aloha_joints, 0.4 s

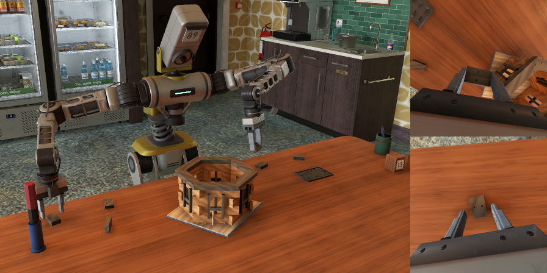R joints 119 110 -131 91 -100 77 -24, 245 -599 40, 0 -1 -100, -16 99 0, 56. L joints 120 44 -117 121 93 -73 102, 407 169 198, 20 3 -98, 48 -87 7, 55. Torso joints 376. Base. Camera 1688 -857 827, -80 49 -34, 52 85 1
[2.087, 0.775, -2.044, 2.112, 1.628, -1.273, 1.787, 0.50, 2.077, 1.919, -2.280, 1.582, -1.749, 1.349, -0.421, 0.51, 0.376, 0.000, 0.000, 0.000]

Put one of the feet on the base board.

[2.171, 0.346, -2.024, 2.168, 1.417, -1.413, 2.264, 0.41, 2.077, 1.917, -2.285, 1.579, -1.748, 1.344, -0.421, 0.51, 0.377, 0.000, 0.000, 0.000]
